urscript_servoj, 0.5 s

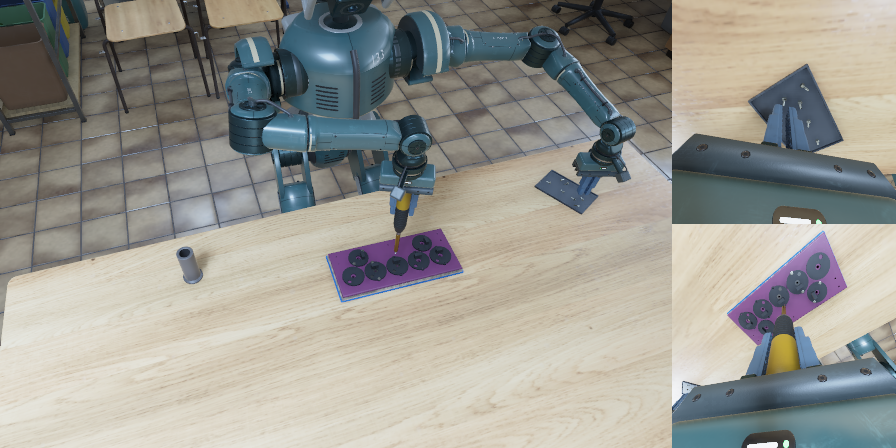R joints 108 12 -100 93 -72 83 -77, 421 19 206, 0 1 -100, -42 -91 -1, 30. L joints 47 84 -62 75 90 -75 151, 372 607 33, 0 0 -100, -31 -95 0, 7. Torso joints 333. Base. Camera 1074 -352 1031, -61 20 -77, 31 95 1
servoj([1.8895, 0.2021, -1.7393, 1.6158, -1.2579, 1.4535, -1.3402]) # right
rq_move(186) # right
servoj([0.8141, 1.4714, -1.0784, 1.3071, 1.5724, -1.3017, 2.6440]) # left
rq_move(239) # left
set_torso([0.333])
set_base([0.000, 0.000, 0.0000])

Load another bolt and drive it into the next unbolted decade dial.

servoj([1.8661, 0.2064, -1.7567, 1.6403, -1.2850, 1.4267, -1.3230]) # right
rq_move(255) # right
servoj([0.7906, 1.4430, -1.0894, 1.2774, 1.5689, -1.2657, 2.7426]) # left
rq_move(235) # left
